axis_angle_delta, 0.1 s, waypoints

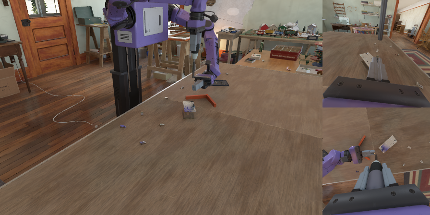R 485 -166 310, 0 0 -100, 2 -100 0, 34. L 489 -146 104, -5 -99 -14, -99 6 -10, 2. Base. Camera 942 -1136 524, -50 74 -45, 83 55 0

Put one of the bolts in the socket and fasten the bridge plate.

right position: 0.0 0.1 0.1; gripper: 2.4
left position: 0.2 -0.8 0.2; rotation: -0.13 0.84 0.52 5.9; gripper: 0.0
base: -0.1 0.0 0.0
